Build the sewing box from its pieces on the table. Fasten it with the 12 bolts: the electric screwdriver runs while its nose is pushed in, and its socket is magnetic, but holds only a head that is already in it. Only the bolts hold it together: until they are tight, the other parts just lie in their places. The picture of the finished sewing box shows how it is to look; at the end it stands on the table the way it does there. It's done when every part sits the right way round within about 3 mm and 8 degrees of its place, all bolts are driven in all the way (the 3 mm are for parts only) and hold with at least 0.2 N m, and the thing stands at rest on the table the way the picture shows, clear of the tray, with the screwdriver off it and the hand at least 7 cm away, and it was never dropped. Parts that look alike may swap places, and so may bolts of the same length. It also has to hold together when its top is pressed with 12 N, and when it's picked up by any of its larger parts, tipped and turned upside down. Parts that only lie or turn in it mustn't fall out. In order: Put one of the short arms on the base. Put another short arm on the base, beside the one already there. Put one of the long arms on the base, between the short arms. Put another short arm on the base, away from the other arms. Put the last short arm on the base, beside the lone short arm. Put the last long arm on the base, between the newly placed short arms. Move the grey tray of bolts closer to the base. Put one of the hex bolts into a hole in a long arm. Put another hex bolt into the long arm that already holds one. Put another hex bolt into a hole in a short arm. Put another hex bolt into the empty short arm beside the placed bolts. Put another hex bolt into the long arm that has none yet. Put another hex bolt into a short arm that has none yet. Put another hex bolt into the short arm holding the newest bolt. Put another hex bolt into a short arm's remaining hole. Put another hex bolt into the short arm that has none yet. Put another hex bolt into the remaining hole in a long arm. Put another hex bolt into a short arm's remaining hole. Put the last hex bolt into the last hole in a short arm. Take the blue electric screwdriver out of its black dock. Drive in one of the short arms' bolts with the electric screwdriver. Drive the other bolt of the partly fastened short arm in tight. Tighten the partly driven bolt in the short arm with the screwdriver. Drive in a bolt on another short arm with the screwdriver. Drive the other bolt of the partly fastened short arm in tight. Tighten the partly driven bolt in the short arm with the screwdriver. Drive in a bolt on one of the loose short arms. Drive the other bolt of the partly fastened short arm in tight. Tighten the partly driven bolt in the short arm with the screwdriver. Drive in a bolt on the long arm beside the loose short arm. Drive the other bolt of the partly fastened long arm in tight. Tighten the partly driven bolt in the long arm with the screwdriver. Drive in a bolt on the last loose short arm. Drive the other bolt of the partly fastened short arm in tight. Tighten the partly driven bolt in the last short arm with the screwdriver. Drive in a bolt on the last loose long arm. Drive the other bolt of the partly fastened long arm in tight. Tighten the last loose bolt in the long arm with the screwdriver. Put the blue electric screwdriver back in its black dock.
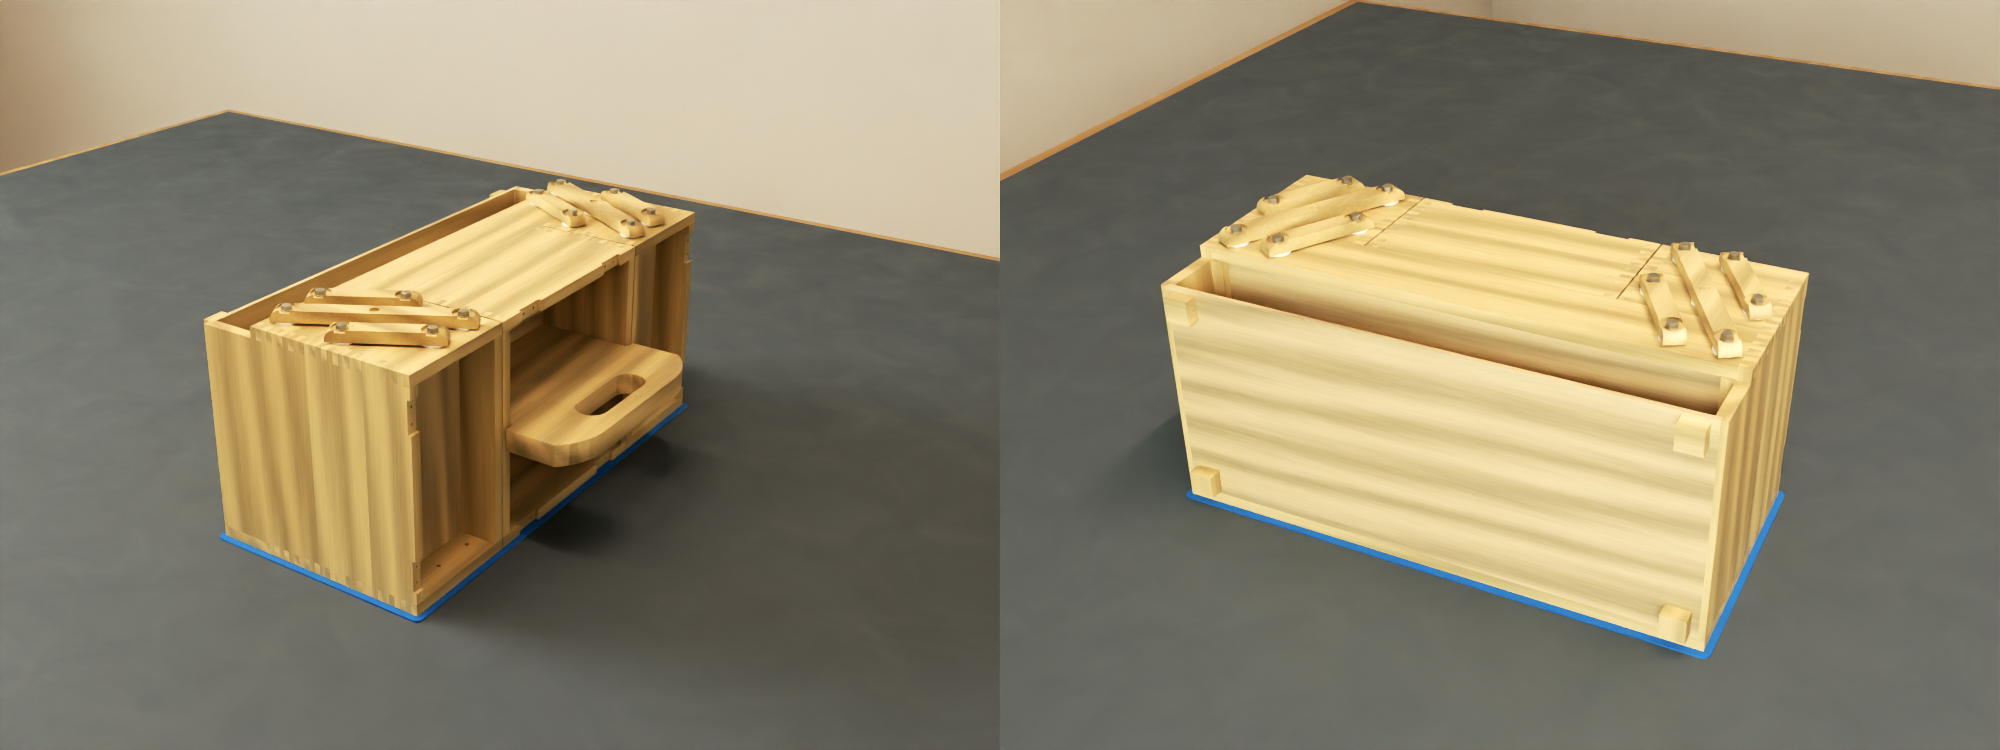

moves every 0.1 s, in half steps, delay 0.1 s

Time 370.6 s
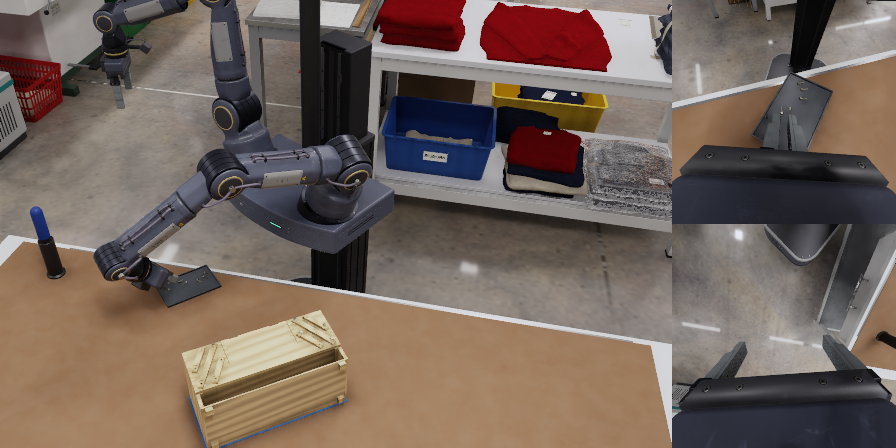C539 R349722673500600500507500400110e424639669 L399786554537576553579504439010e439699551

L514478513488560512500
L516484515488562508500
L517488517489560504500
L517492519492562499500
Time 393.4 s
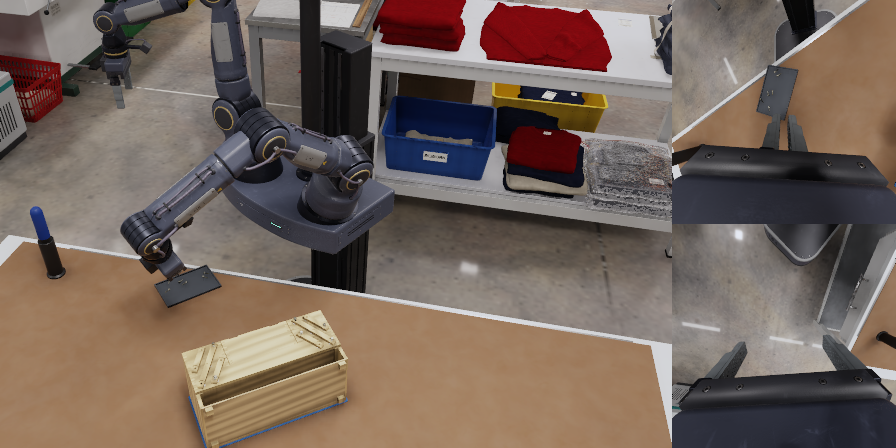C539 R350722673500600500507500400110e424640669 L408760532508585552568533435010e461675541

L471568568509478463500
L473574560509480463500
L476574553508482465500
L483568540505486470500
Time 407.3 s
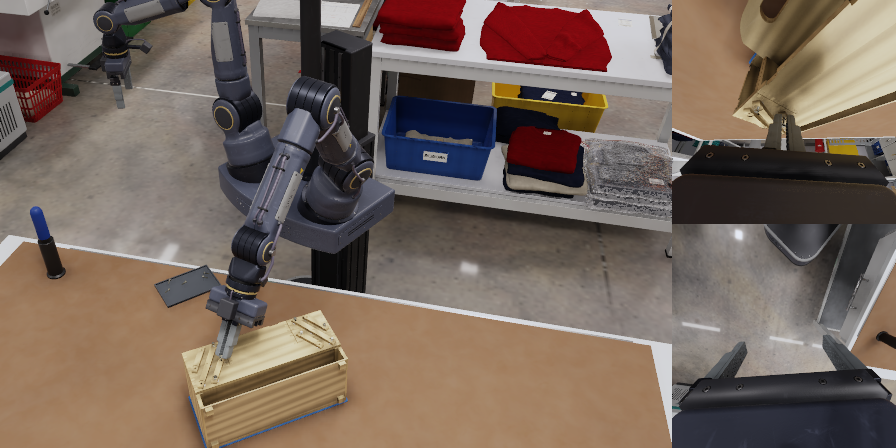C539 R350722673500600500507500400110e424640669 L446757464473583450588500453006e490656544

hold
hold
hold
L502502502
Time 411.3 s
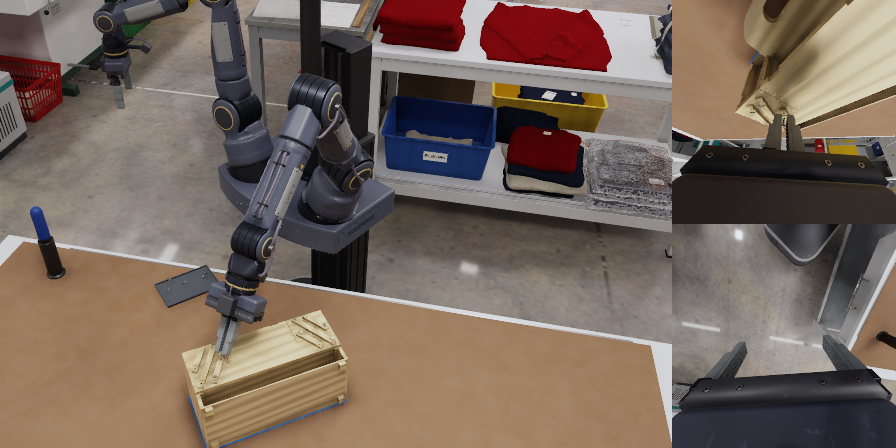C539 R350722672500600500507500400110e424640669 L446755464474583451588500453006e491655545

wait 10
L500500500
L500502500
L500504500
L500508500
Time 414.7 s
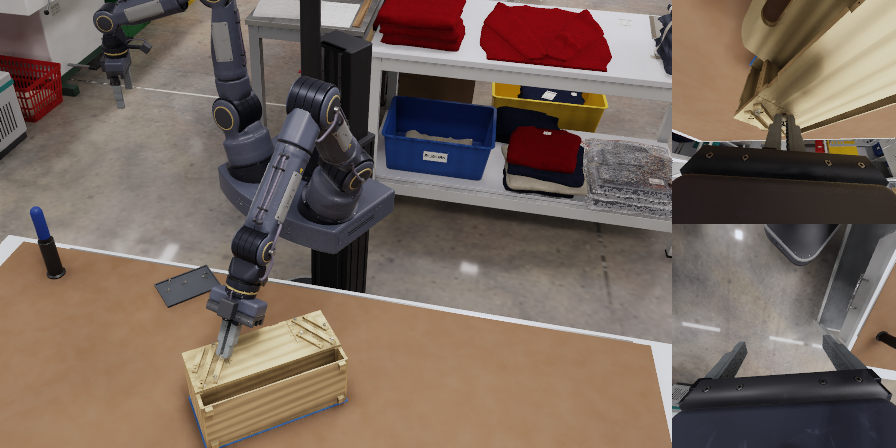C539 R350722672500600500507500400110e424640669 L446758465474583451588500453006e490656544

L502500500
L502500500
hold
hold
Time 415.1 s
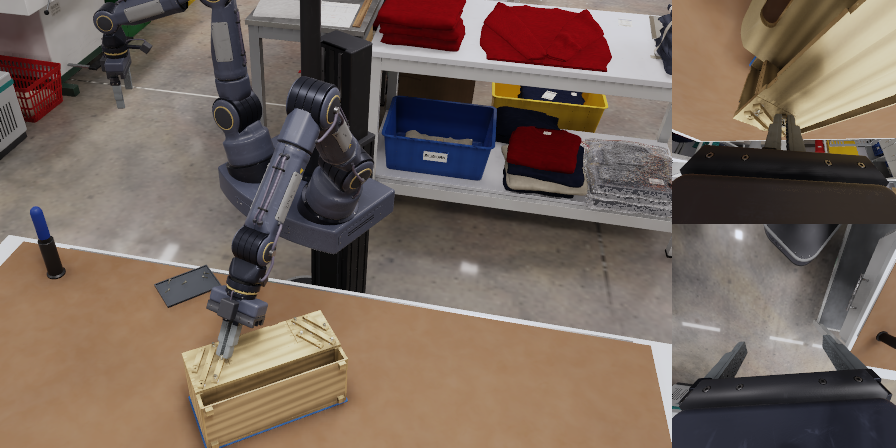C539 R350722672500600500507500400110e424640669 L446758464474583451588500453006e490656544

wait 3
L500498500
L500500500
hold
hold
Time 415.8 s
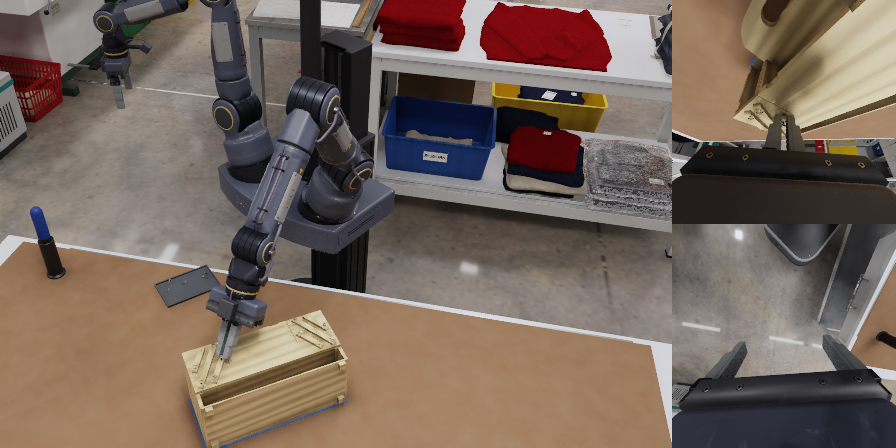C539 R350722672500600500507500400110e424640669 L446758464474583451588500453006e490656544

hold
hold
hold
hold
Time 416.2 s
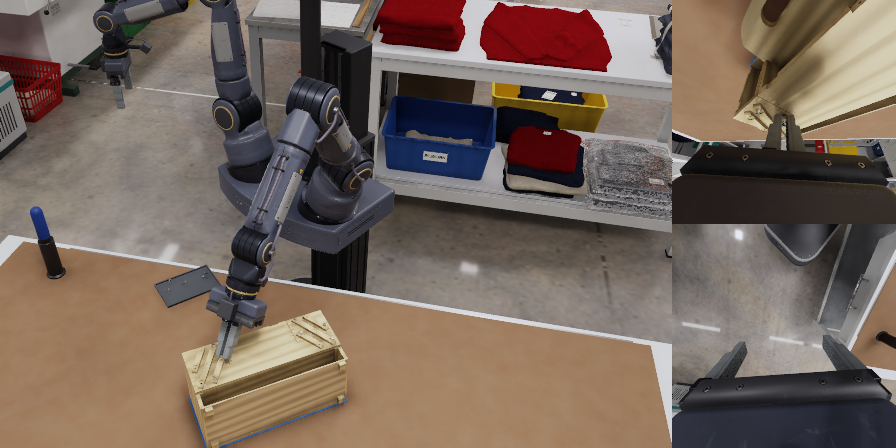C539 R350722672500600500507500400110e424640669 L446758464474583451588500453006e490656544

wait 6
L500498500500500500515
L500498500500500500505
hold
hold
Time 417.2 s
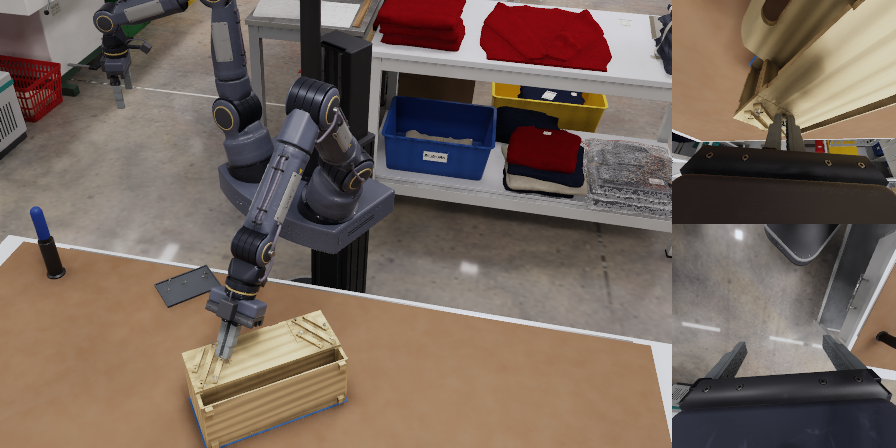C539 R350722672500600500507500400110e424640669 L445758464474583451588500453013e490656544

hold
hold
hold
hold
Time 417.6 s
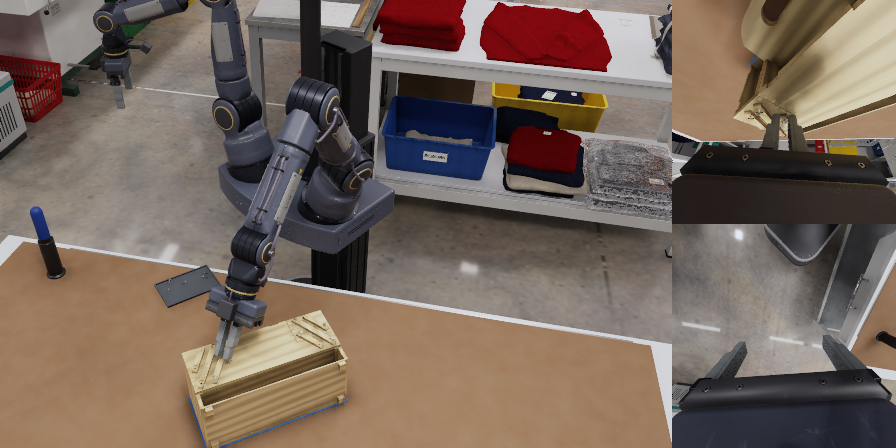C539 R350722672500600500507500400110e424640669 L445758464474583451588500453011e490656544

hold
hold
hold
hold
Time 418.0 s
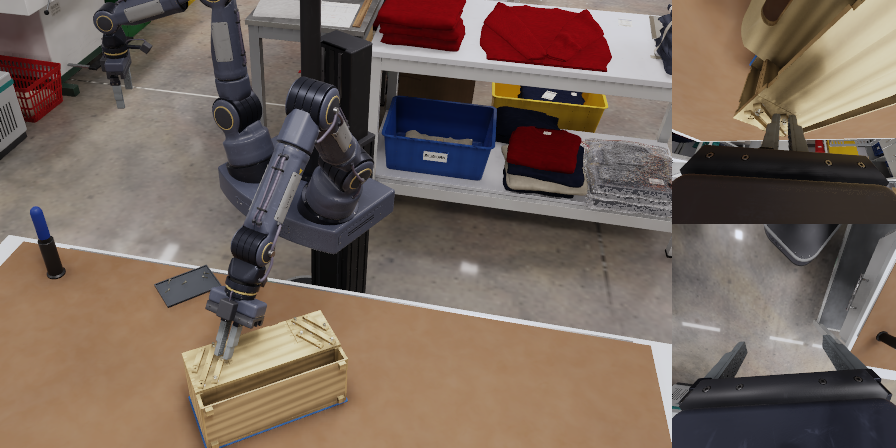C539 R350722672500600500507500400110e424640669 L445758464474583451588500453011e490656544

hold
hold
hold
hold
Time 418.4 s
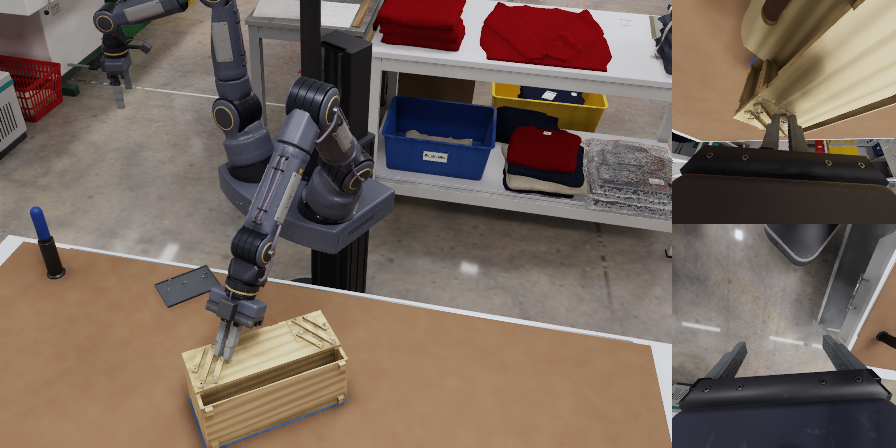C539 R350722672500600500507500400110e424640669 L445758464474583451588500453011e490656544

hold
hold
hold
hold
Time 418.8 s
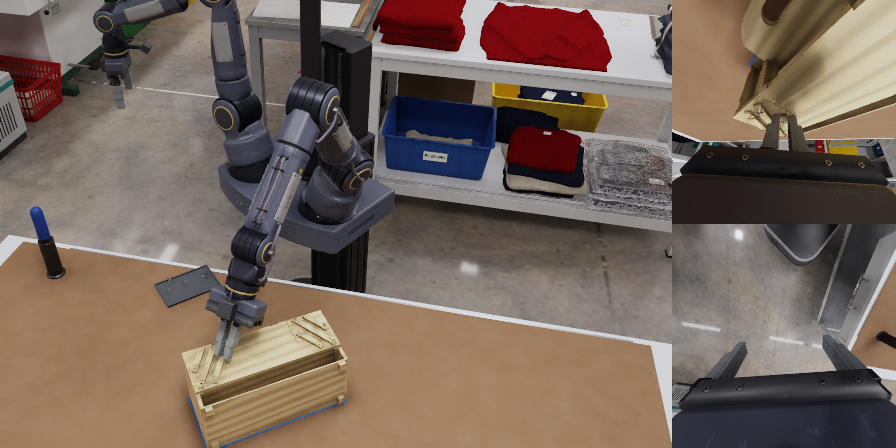C539 R350722672500600500507500400110e424640669 L445758464474583451588500453011e490656544

hold
hold
hold
hold
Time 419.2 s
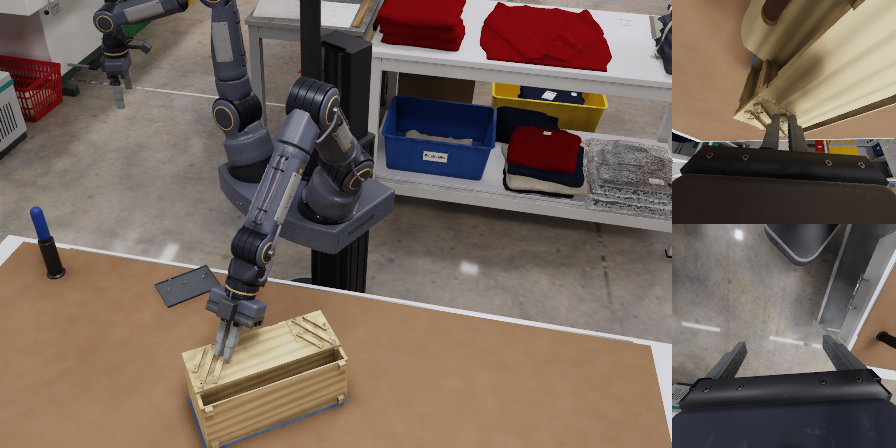C539 R350722672500600500507500400110e424640669 L445758464474583451588500453011e490656544

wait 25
L502496500
L502494500
L499484504500498502500
L498472512501494504503
L492462523504486511500
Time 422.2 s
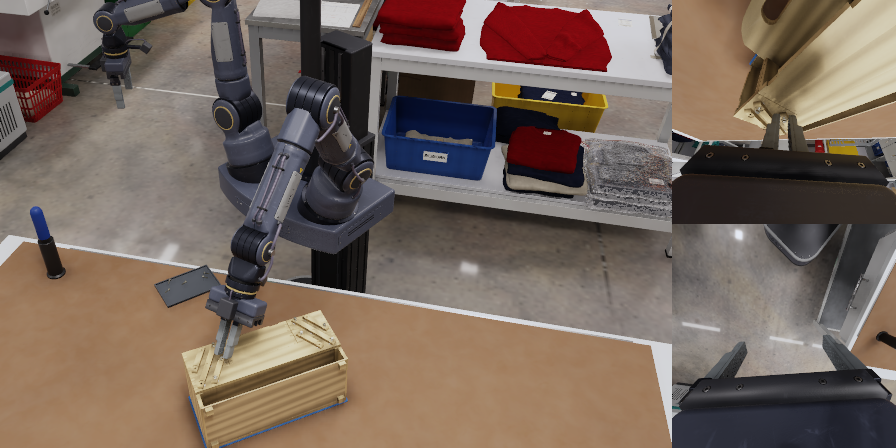C539 R350722672500600500507500400110e424640669 L445756464473583451589501454011e490655546

L485454536509476518500
L477454551511464526500
L468460563513456531496
L462472572516452533500
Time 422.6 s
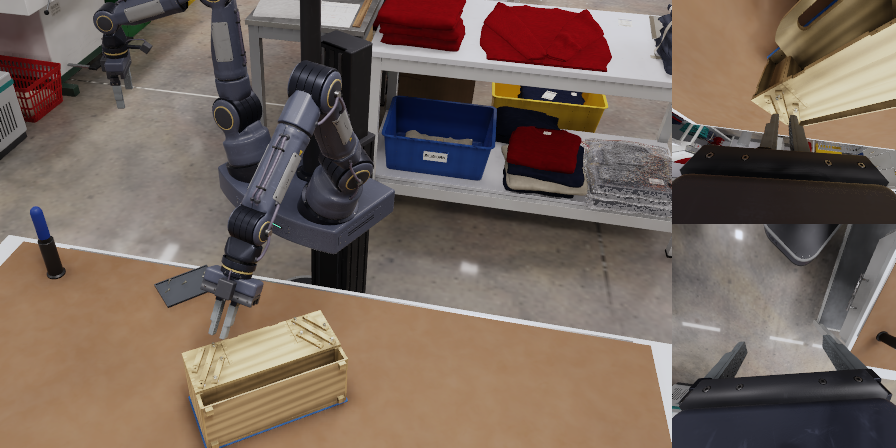C539 R350722672500600500507500400110e424640669 L442748471472582451594514469014e490650553

L460480576518452536500
L459490578518452536506
L456496584518450538500
L459502582518452538500
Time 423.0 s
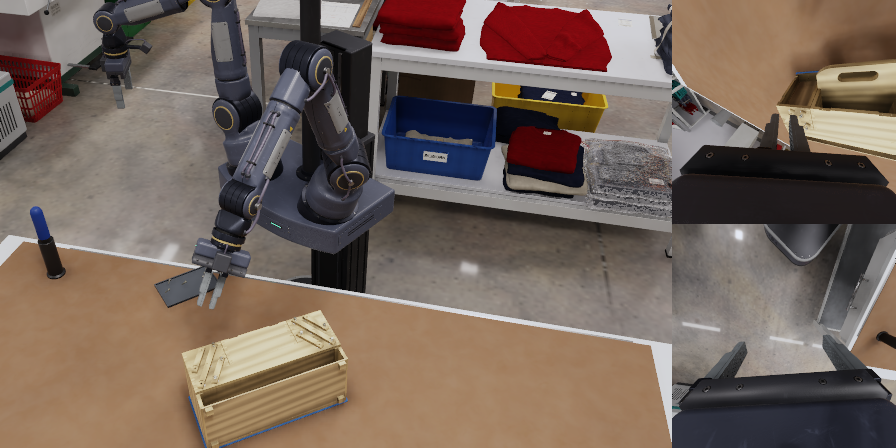C539 R350722673500600500507500400110e424640669 L433743489468581450590543511014e483645571

L460506584519450538500
L461512582522452537500
L461516580520452536500
L463522579520454536500
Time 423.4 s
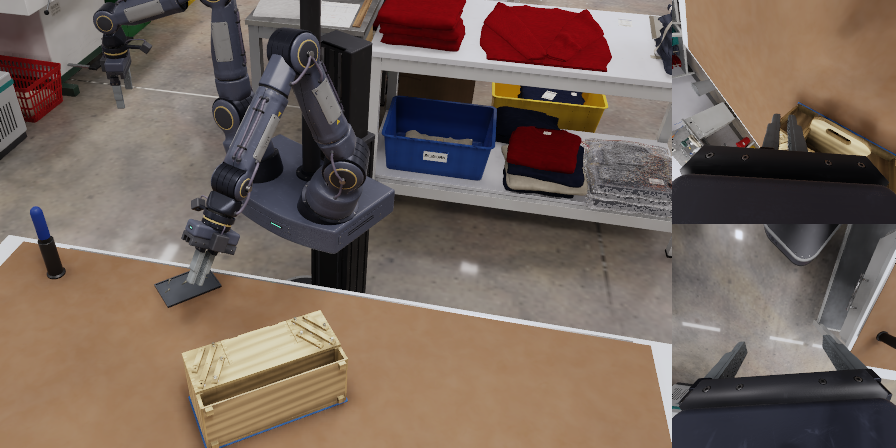C539 R350722673500600500507500400110e424640669 L424745507464579450564560548010e475646586

L463524579522454537500
L463528579523452539500
L462534576523452539500
L467540571524454537500
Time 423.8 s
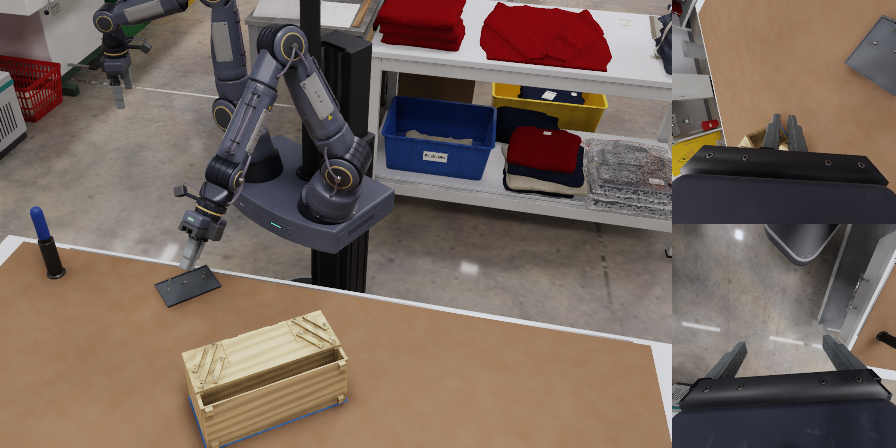C539 R350722673500600500507500400110e424640669 L416751524461577449525562574010e469648597

L469546568524456537500
L471552568523454539500
L472556566523454539500
L473556560526456537500
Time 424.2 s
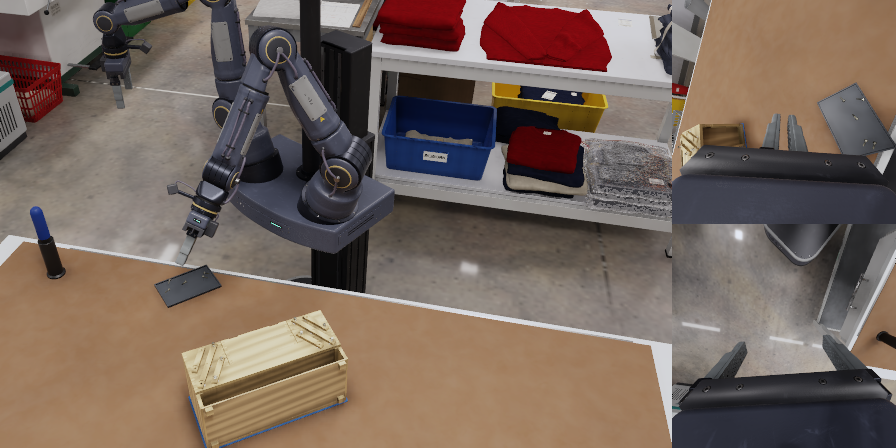C539 R350722673500600500507500400110e424640669 L409762538458575448482549585010e463652595

L473560558528456538500
L475564550526458537500
L478570545526458537500
L483568536524462535500
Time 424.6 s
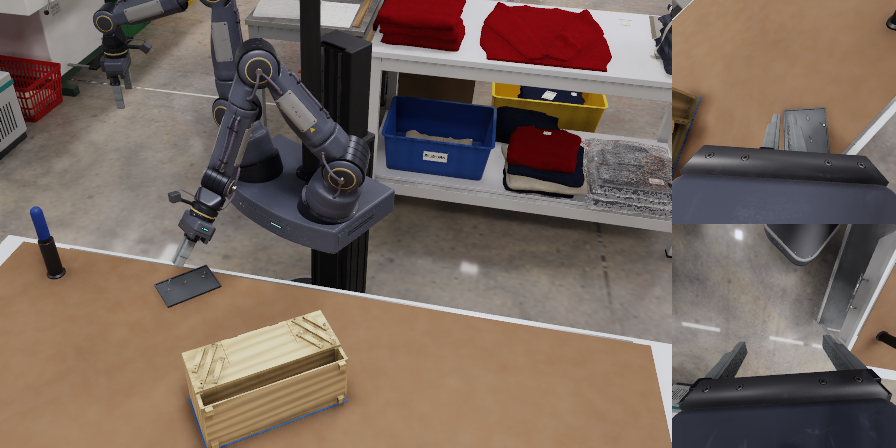C539 R349722673500600500507500400110e424640669 L403775550455573448445523580010e452660586

L487564526521470528500
L491552519514480521500e460550464
L496538511508488512500e474538467
L499520504503494505500
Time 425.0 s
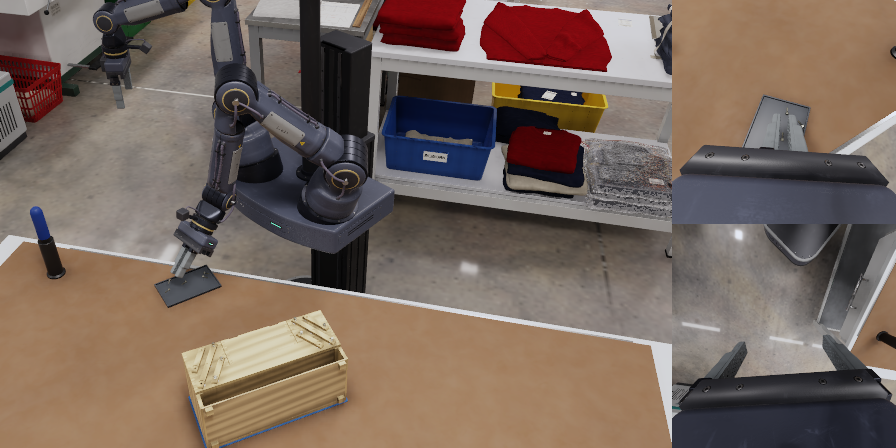C539 R349722673500600500507500400110e424639669 L400788555453571448427502568010e443671578

L502508500502498502500e496512477
L502502500
L502502498
L502500500
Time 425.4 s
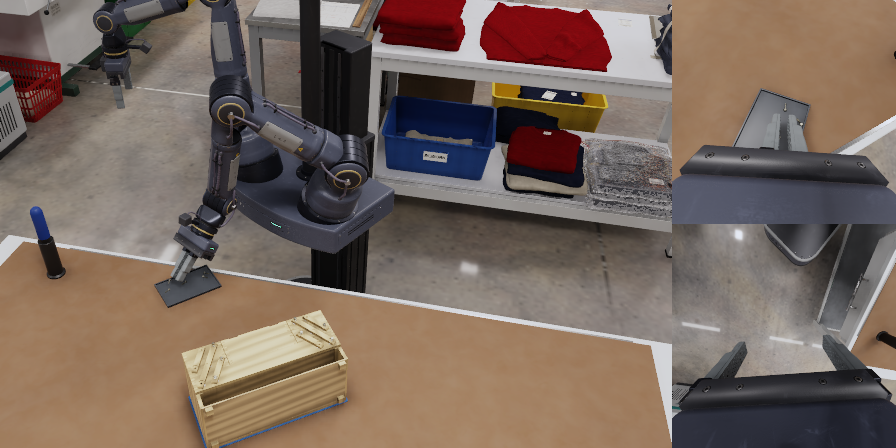C539 R350722673500600500507500400110e424639669 L400790555453571448426500567010e443672575

hold
hold
hold
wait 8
L500500498e501504486
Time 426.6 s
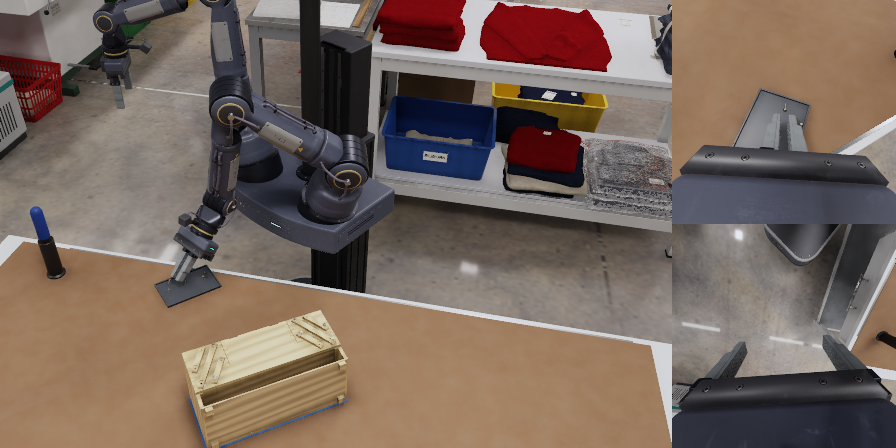C539 R350722673500600500507500400110e424639669 L400790555453571448426500567010e443673575

L495500493
L488502486500502500500e503508472
L485504483
L483504481500502500500
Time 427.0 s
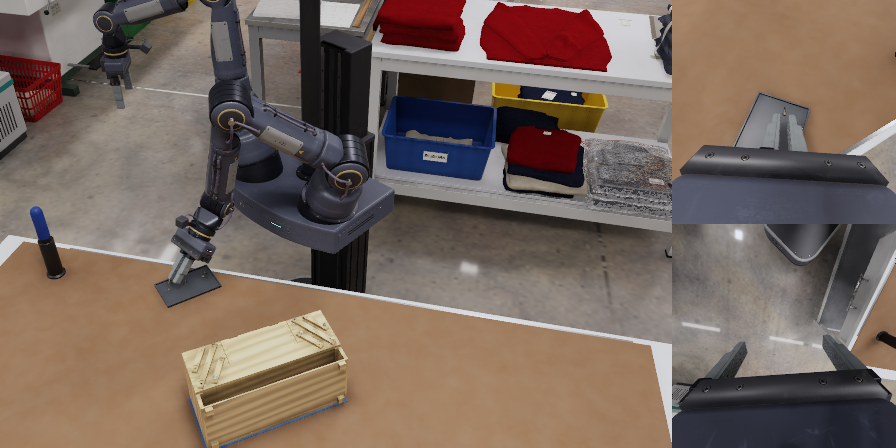C539 R350722673500600500507500400110e424639669 L398791553453571448426500568010e443674572

L485506483
L490508488
L495508493
L498508498
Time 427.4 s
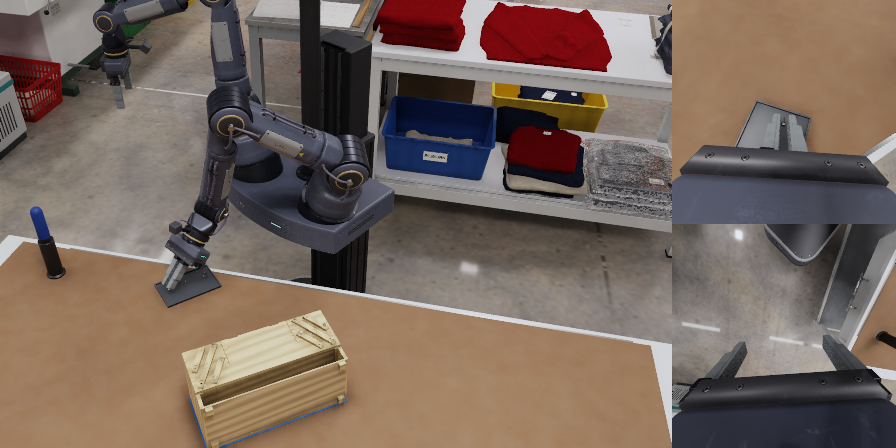C539 R349722673500600500507500400110e424639669 L395793550452571449427500568010e442676569

L502510500
hold
L502502500
L502500500500500502490
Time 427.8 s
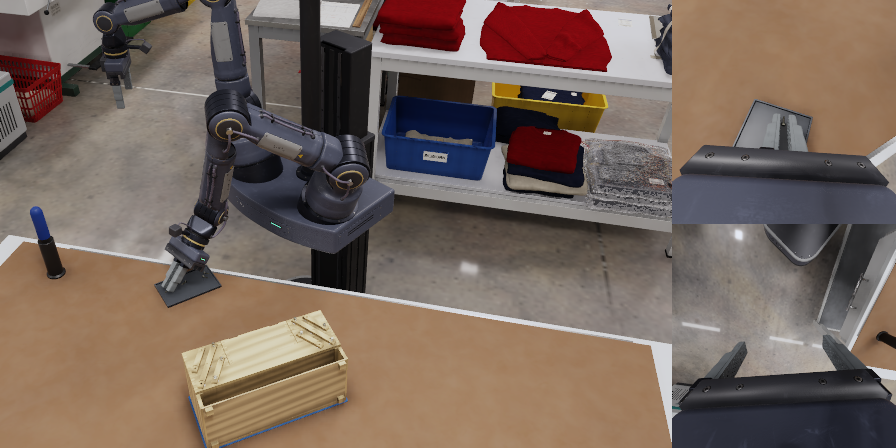C539 R350722673500600500507500400110e424639669 L395795550452571449427500568010e441678568

hold
hold
hold
hold
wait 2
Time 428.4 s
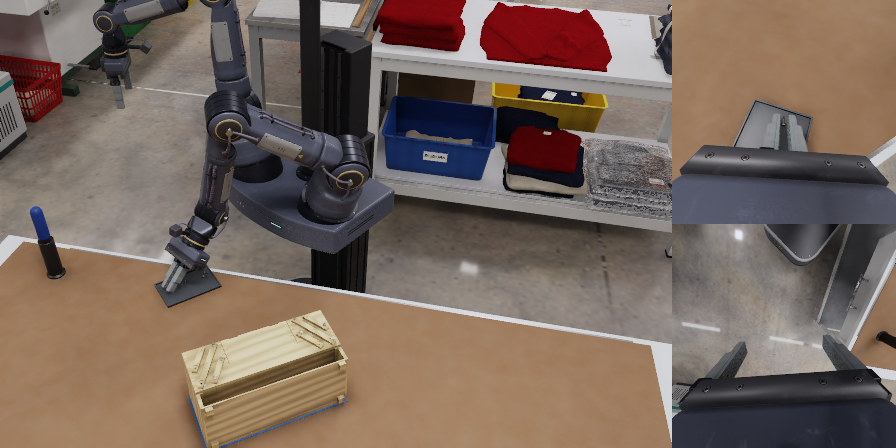C539 R350722673500600500507500400110e424639669 L395795550452571449427500568007e441678568

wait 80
L502498500
L502494500
L504486501500502498500
L507472497499504496500
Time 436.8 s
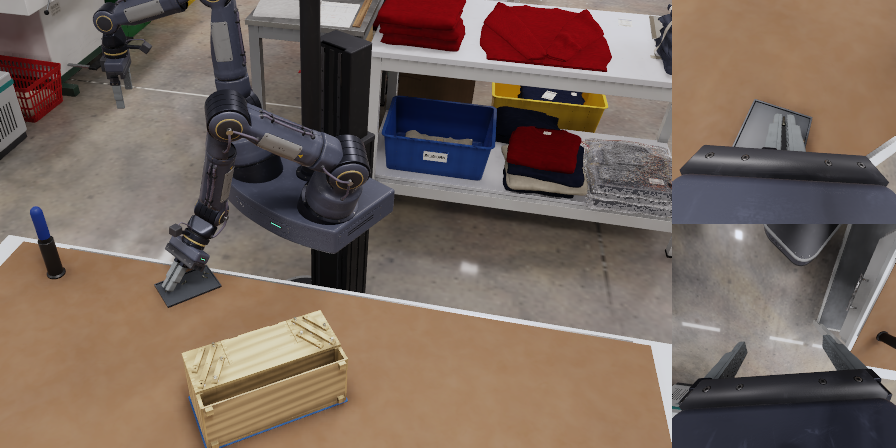C539 R349722673500600500507500400110e424639669 L395794550452571449427500568006e441678568

L514454490496506489500
L523438484491512480500
L537426476489518472500
L552422471486524463500
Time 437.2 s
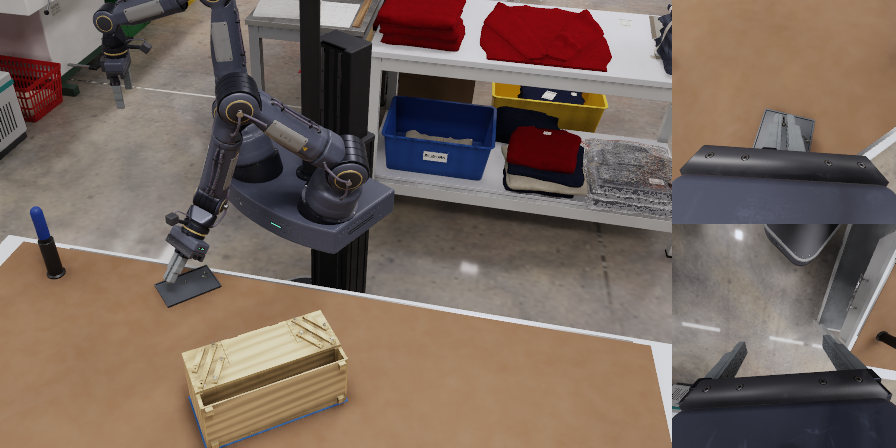C539 R350722673500600500507500400110e424639669 L399782547457575449435513574006e451664572

L565422467486528457500
L571430466486530457500
L576440461488530457500
L582444454488530455500
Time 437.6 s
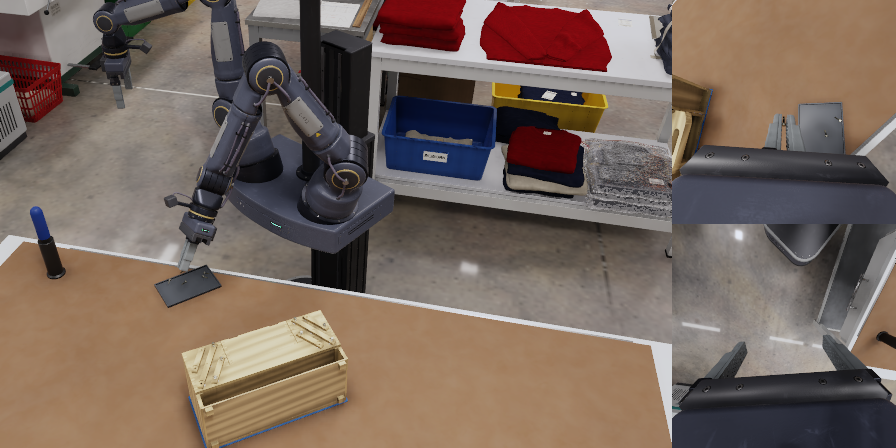C539 R349722673500600500507500400110e424639669 L413767540470581449460538583006e468651576

L587446449490532453500
L589450449492534454500
L589456449494534454500
L589462449494534454500
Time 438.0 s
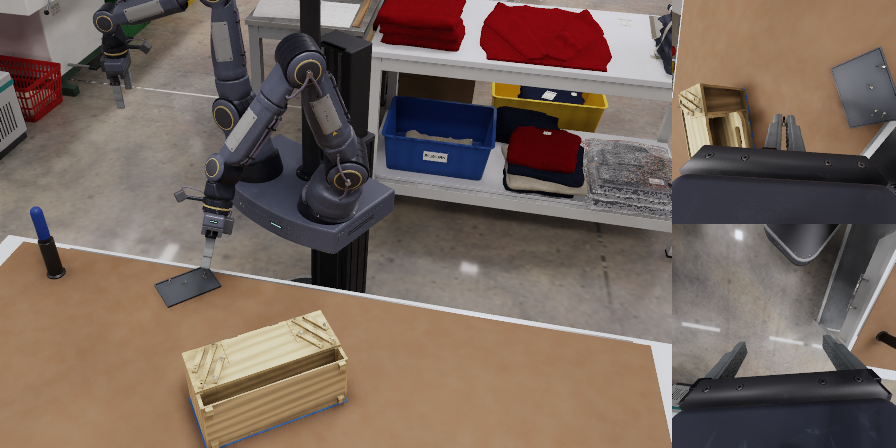C539 R350722673500600500507500400110e424639669 L431756529484585450496550586006e487645568

L591468447496534455500
L593474446498534455500
L595478446500534455500
L595482446502536454500
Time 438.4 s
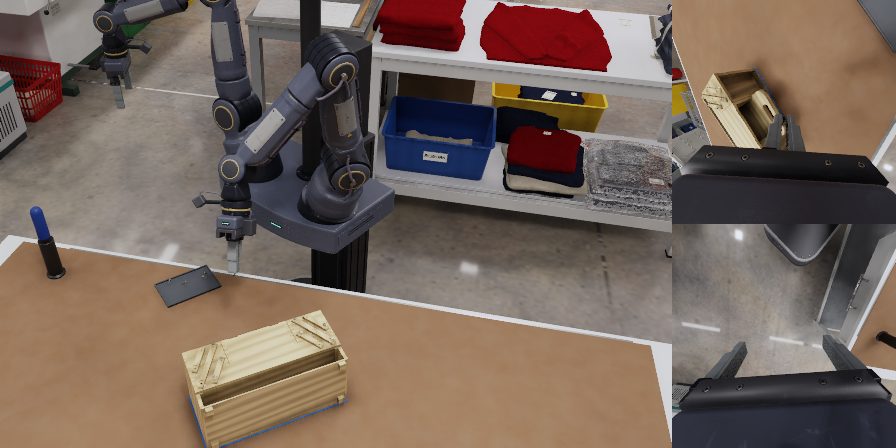C539 R350722673500600500507500400110e424639669 L447751518498587450528548583006e499644565

L598486445504536454500
L595488446504536454500
L593492446506534456500
L594498444508534457500
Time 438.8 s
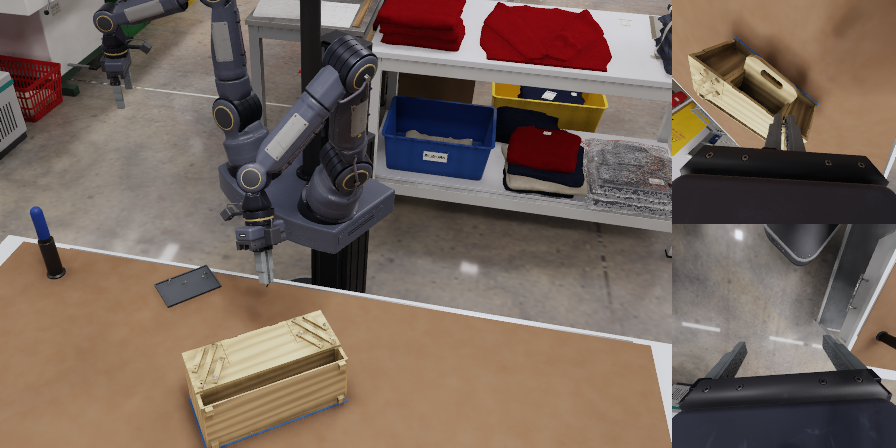C539 R350722673500600500507500400110e424639669 L469748505515586451566528570006e510644563

L589506447510532459500
L575516457508528465500
L555522467507522473500
L534522482505514483500
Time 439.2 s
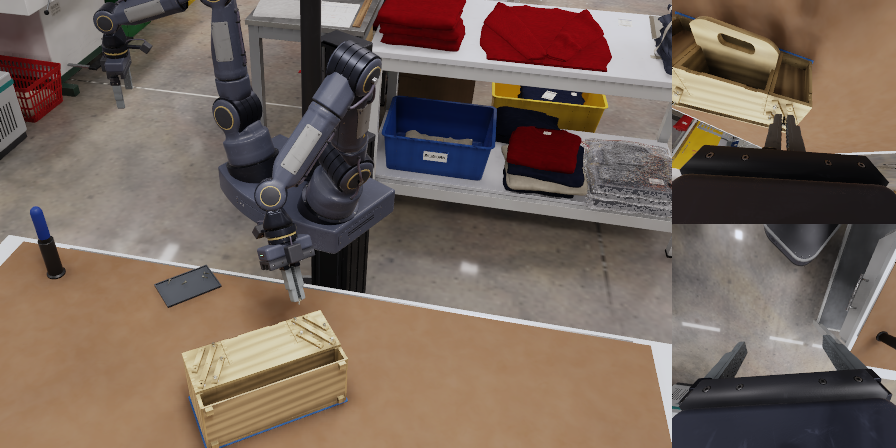C539 R350722672500600500507500400110e424639669 L485751495527584453583505555006e510645559

L518518491502506490500
L507512497
L502506500
hold
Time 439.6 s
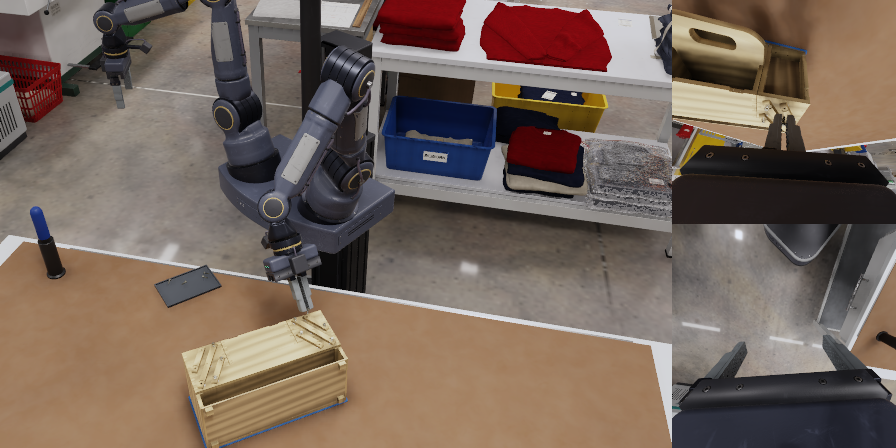C539 R350722672500600500507500400110e424639669 L487754494529583452585500553006e507646557

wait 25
L502500502
L501502504
L501506504
L499510504
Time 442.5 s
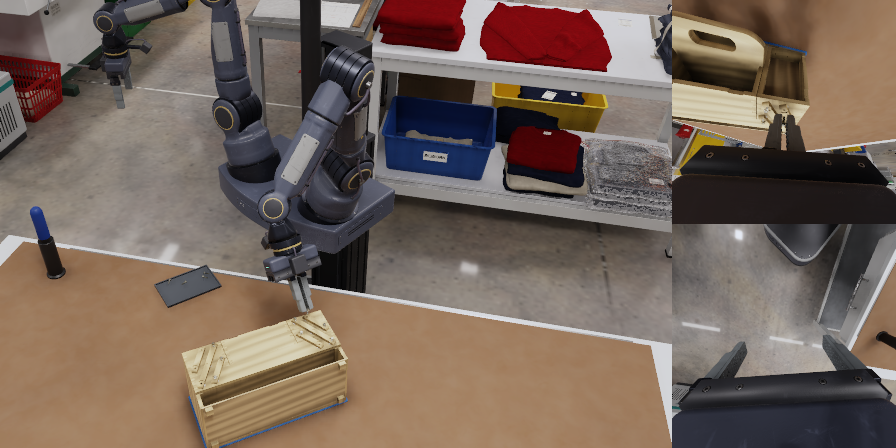C539 R350722672500600500507500400110e424639669 L487755494529583452585500553006e507646557

L499510504
L501508504e488500500
L501506504
L500506502
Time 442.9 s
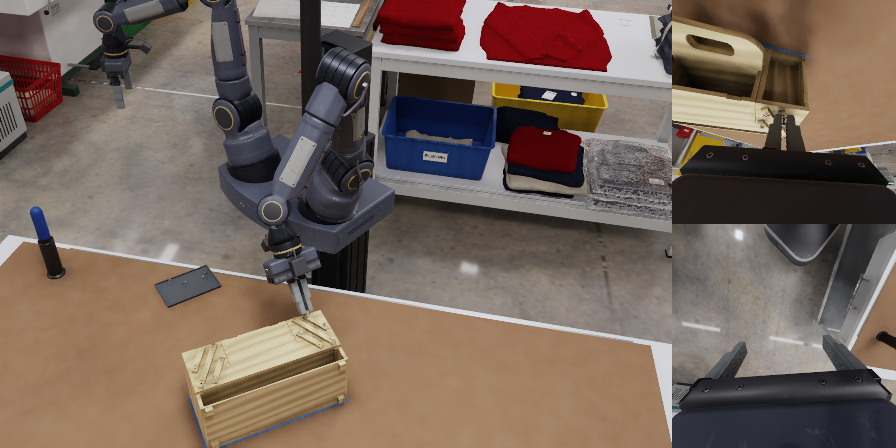C539 R350722672500600500507500400110e424639669 L487757495529583452585500553006e505647556

hold
L502504500
hold
hold
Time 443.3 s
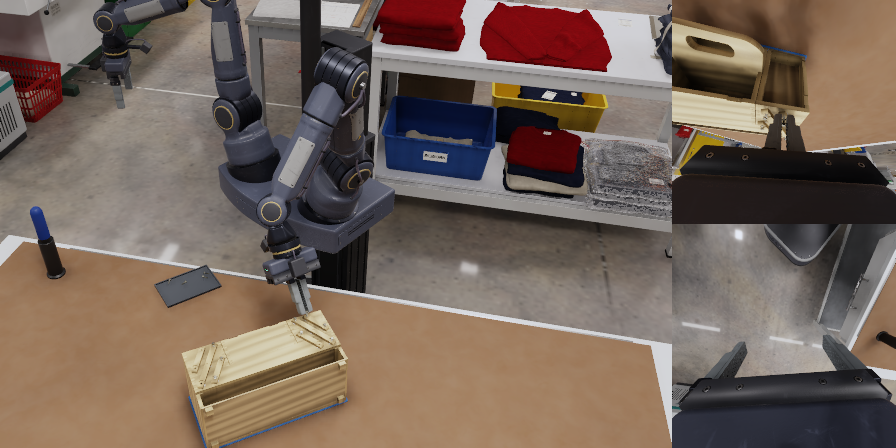C539 R350722673500600500507500400110e424639669 L486757495530583452585501553006e504647556

hold
hold
hold
hold
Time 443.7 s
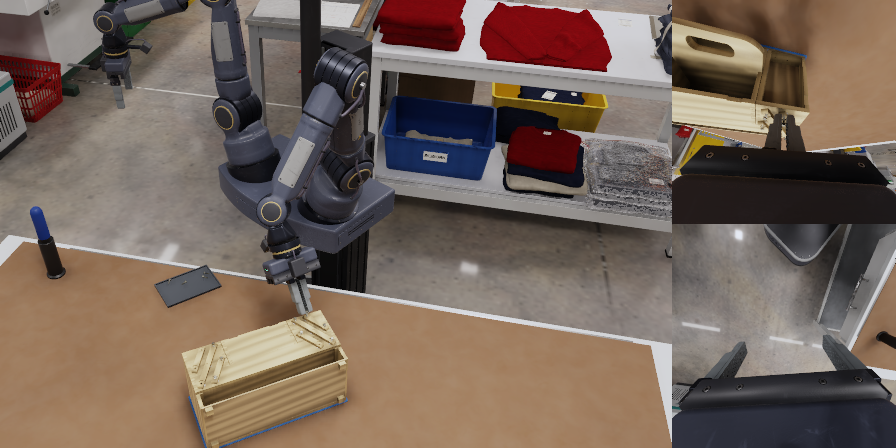C539 R350722673500600500507500400110e424639669 L486757495530583452585501553006e504647556

L502502500
hold
L502502498
hold
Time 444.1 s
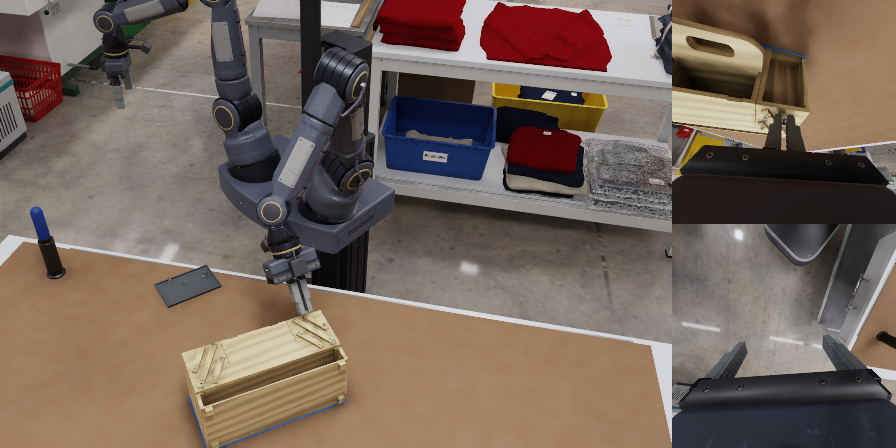C539 R350722673500600500507500400110e424639669 L486757495530583452585500553006e504647556

L502500498
hold
L502500500
hold
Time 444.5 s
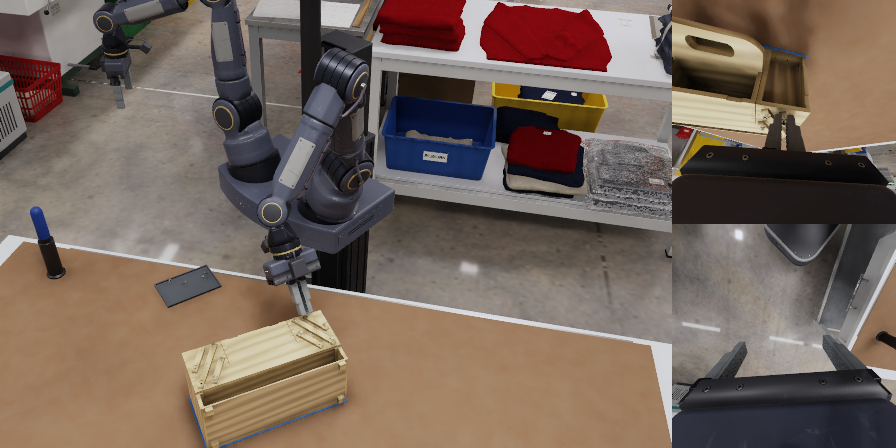C539 R350722672500600500507500400110e424639669 L487757494529583452585500553006e504647556

hold
hold
hold
hold
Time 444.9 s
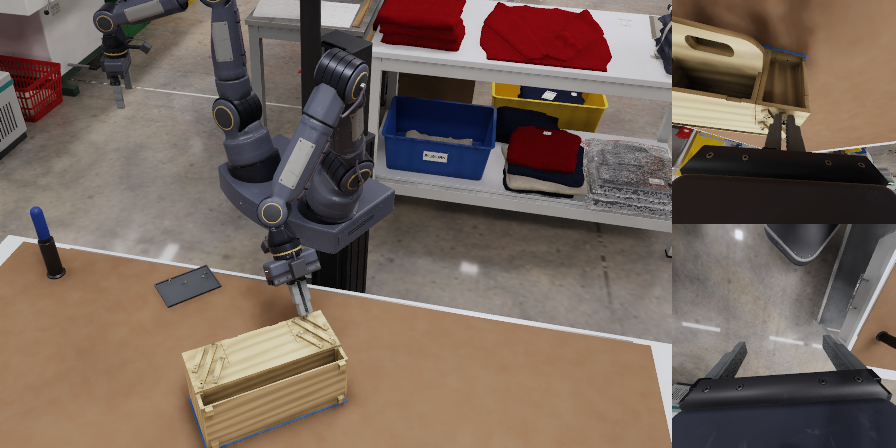C539 R350722672500600500507500400110e424639669 L487758494529583452585500553006e504647556

hold
L502500502
hold
L502500502
L502500502
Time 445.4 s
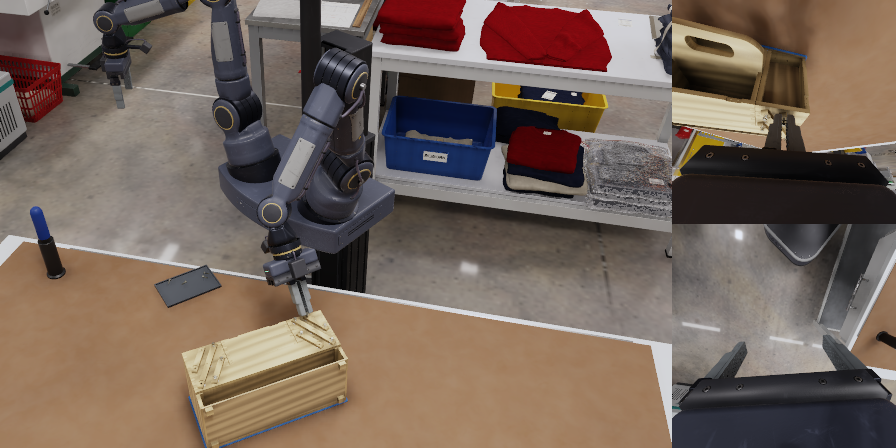C539 R350722672500600500507500400110e424639669 L487758494529583452585501553006e504647556

hold
L502500502
hold
hold
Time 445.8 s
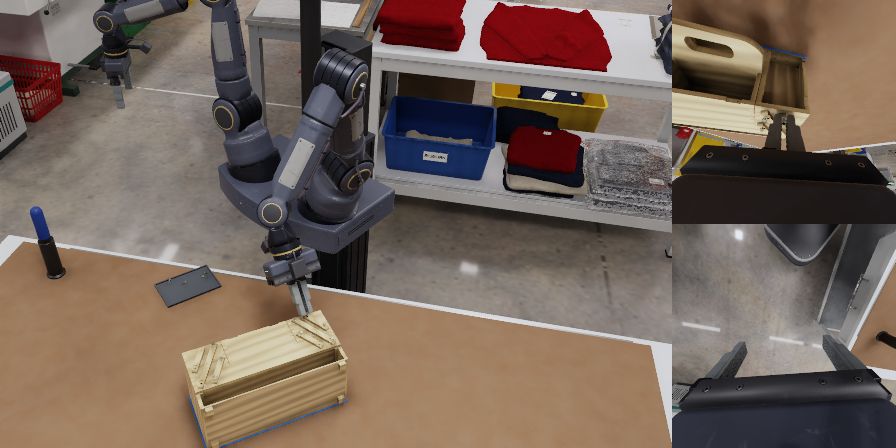C539 R350722672500600500507500400110e424639669 L487758495529583452585501553006e504647556

hold
hold
hold
hold
